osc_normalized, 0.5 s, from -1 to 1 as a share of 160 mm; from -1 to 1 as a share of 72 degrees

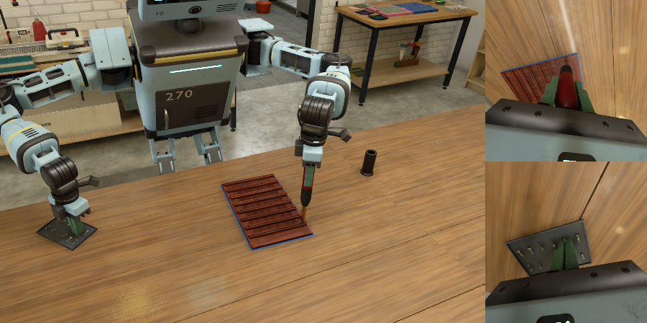R 392 -447 775, 0 0 -100, 79 61 0, 2. L 603 187 946, 0 0 -100, 87 -49 0, 30. Base. Camera 1350 -306 1604, -76 30 -57, 36 93 1

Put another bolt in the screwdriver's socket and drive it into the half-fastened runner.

[-0.003, 0.006, 0.081, 0.000, 0.000, 0.000, 1.00, 0.000, 0.000, 0.000, 0.000, 0.000, 0.000, 0.99, 0.000, 0.000, 0.000]
